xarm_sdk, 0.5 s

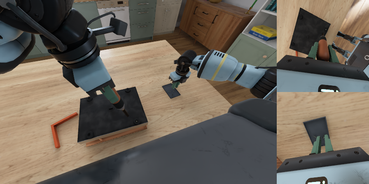R 513 -388 45, 0 0 -100, 6 -100 0, 14. L 359 -3 332, 1 -19 -98, -98 -17 3, 32. Base. Head -18 53. Camera 181 -23 552, 57 -19 -80, -32 -95 0
right.set_servo_cartesian([512.9, -388.0, 44.6, -179.8, 0.1, 3.5])
right.set_gripper_position(105)
left.set_servo_cartesian([358.7, -3.2, 332.0, 178.5, -10.7, -79.8])
left.set_gripper_position(246)
base.move(0.0, 0.0, 0.0)
head.move(-18.4, 53.0)

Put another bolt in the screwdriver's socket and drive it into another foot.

right.set_servo_cartesian([512.3, -388.2, 43.4, -179.8, 0.2, 3.4])
left.set_servo_cartesian([380.8, 87.3, 364.8, 175.5, -24.7, -78.9])
left.set_gripper_position(0)
base.move(0.0, 0.1, 0.0)
head.move(-18.2, 53.0)
